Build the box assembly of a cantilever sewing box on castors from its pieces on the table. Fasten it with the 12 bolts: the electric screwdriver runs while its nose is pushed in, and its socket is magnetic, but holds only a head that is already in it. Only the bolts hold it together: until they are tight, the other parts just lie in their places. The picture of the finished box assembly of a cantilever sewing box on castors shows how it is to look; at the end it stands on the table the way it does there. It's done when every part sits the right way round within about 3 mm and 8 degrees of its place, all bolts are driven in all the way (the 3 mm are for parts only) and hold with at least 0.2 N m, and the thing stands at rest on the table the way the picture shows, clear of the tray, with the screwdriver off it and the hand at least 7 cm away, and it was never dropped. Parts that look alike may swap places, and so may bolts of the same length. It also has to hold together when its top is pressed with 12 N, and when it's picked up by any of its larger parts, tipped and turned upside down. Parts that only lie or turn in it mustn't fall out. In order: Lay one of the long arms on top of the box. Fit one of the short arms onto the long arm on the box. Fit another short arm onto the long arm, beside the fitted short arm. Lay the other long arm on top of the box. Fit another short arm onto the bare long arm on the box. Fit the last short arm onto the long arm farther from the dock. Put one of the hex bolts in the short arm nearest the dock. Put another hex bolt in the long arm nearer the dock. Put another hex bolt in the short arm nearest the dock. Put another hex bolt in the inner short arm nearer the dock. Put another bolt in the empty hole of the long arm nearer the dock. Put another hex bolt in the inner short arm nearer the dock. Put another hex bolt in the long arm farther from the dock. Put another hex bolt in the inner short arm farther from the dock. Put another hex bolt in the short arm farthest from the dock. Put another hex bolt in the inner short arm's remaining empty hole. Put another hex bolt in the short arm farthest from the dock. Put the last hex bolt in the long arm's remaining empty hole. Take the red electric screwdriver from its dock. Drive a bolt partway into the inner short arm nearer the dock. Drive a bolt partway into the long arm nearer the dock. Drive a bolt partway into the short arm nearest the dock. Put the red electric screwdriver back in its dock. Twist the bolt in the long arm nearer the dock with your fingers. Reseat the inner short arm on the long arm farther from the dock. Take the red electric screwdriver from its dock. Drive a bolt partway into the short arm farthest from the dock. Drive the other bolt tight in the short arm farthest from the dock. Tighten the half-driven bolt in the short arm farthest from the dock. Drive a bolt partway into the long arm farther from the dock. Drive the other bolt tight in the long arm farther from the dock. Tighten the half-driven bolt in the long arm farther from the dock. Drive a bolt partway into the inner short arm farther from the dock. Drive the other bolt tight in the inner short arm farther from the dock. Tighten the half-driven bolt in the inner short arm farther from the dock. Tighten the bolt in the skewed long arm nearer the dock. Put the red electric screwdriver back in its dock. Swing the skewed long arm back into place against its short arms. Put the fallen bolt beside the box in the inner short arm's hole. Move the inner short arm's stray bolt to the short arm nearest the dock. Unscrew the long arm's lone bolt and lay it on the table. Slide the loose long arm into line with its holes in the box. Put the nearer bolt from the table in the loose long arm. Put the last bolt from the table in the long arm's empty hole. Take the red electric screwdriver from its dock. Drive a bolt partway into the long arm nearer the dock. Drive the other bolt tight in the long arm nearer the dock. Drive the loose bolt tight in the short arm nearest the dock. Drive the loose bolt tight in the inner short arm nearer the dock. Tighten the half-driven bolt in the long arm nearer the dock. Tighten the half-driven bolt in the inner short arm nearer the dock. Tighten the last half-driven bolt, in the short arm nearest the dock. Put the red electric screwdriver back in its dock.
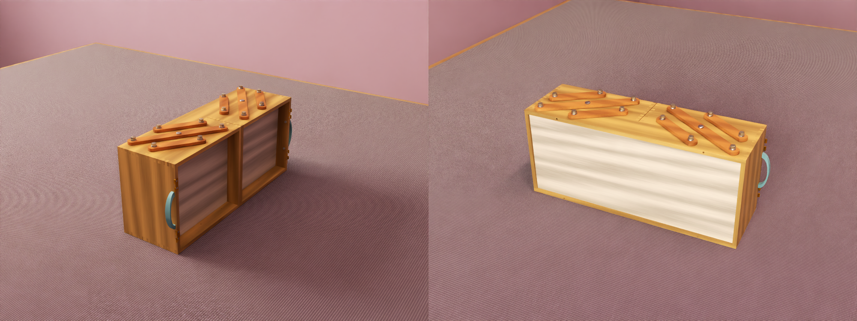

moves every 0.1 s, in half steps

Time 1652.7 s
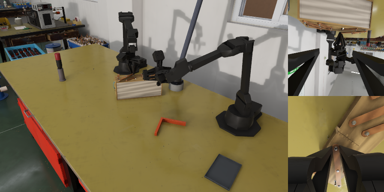C530 R482633541495600499579503439012 L511617506466537587406495466066

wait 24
R506486492
hold
hold
hold
hold
hold
hold
hold
hold
hold
hold
hold
hold
hold
hold
hold
hold
hold
hold
hold
hold
hold
hold
R505488494
R504492495
R506494496497500501500
R505498498498502499500
R505502498
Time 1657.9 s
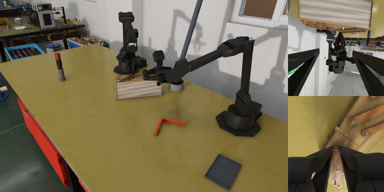C530 R482633540495600499579503439012 L511617506466537587406495466066

R505504498
R505504498
R504504500
hold
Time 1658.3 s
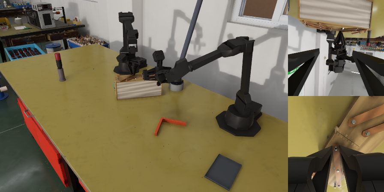C530 R482635540495600499579503439012 L511617506466537587406495466066

R504500500
hold
hold
hold
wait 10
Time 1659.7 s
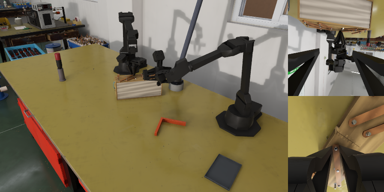C530 R482635540495600499579503438012 L511617506466537587406495466066

hold
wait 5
R505496498498500499514
R505496498498500499506
R503496499
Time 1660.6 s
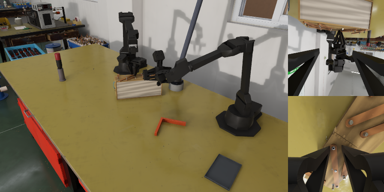C530 R483635540495600498579503439018 L511617506466537587406495466066

hold
R501490498
R500478496494500499500
R501466494
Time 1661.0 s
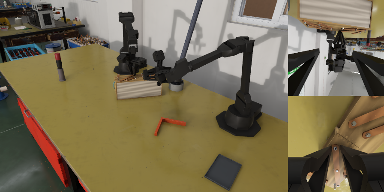C530 R483635540495600499579503439018 L511617506466537587406495466066

R500456491492500499500
R496444489490498498500
R490436489490492498500
R477430488490482498500
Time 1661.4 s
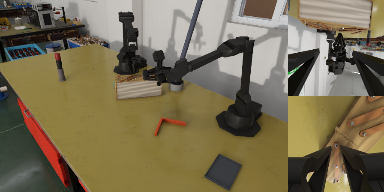C530 R482631540495600499581503441018 L511617506466537587406495466066

R463428486494470499500
R446432483496456500500
R430442480498440499500
R420458478498432499500
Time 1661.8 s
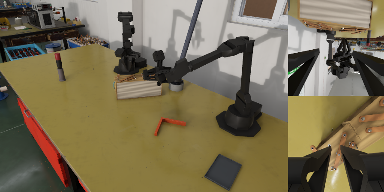C530 R475624539496600500594504467018 L511617506466537587406495466066

R414478477500428500500
R419496479502434501500
R435510484502446501500
R450512489500460500500
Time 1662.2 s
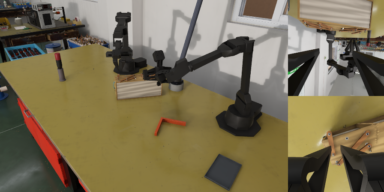C530 R463626537496600501600504503018 L511617506466537587406495466066

R469512491498474499500
R481510494498486499500
R490506498
hold
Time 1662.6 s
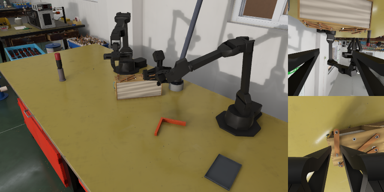C530 R460628536496600501599504512018 L511617506466537587406495466066

hold
hold
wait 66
R497494497
R499496497
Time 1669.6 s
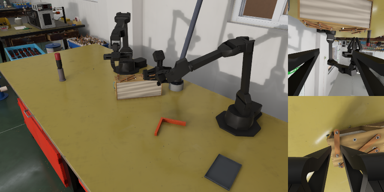C530 R460628536496600501599504512018 L511617506466537587406494466066

R501502498
R503510499499502502500
R505518498
R505522498
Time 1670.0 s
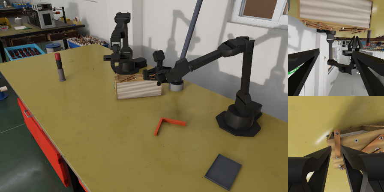C530 R460631536495600502599505511018 L511617506466537587406494466066

R508520497
R508514497
R505508498
R505504498
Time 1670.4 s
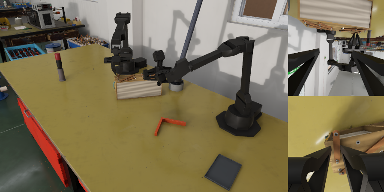C530 R460634536495600502599505511018 L511617506466537587406494466066

R505500498
hold
hold
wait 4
R505494498498500499495
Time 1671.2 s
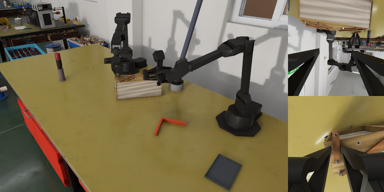C530 R460634536495600502599505511018 L511617506466537587406494466066

hold
hold
hold
hold
R505492498497504501500
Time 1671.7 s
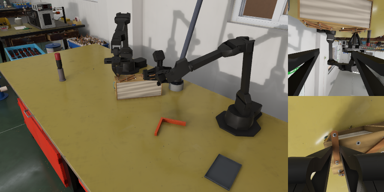C530 R460635536495600502599504511013 L511617506466537587406494466066

R507492499497508501500
R510492498498514499500
R512492499496520498500
R514492498496526498500
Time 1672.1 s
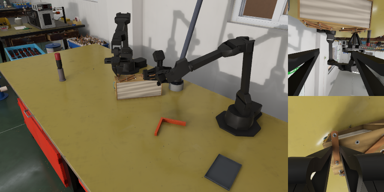C530 R461635536495600502600504504013 L511617506466537587406494466066

R515490496496530500500
R517488492496532500500
R517486492494534499500
R514484489494534499500
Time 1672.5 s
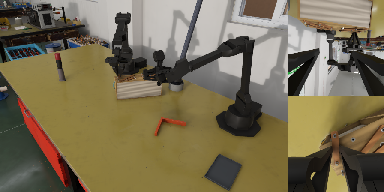C530 R462635536496600502599505485013 L511617506466537587406494466066

R515484487491536500500
R515484485491536500500
R515484485491534500500
R515484485494534499500
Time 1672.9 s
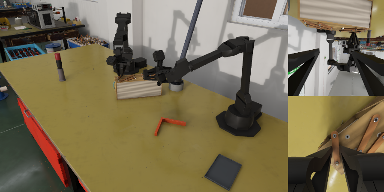C530 R464635536496600502594505467013 L511617506466537587406494466066

R514484484494534499500
R514484484494536499500
R514484484494536499500
R513484486494534499500
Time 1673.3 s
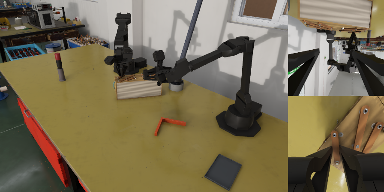C530 R465635535496600502585504448013 L511617506466537587406494466066

R513486486494530499500
R510486487494524499500
R510486487494516499500
R508484488494510499500
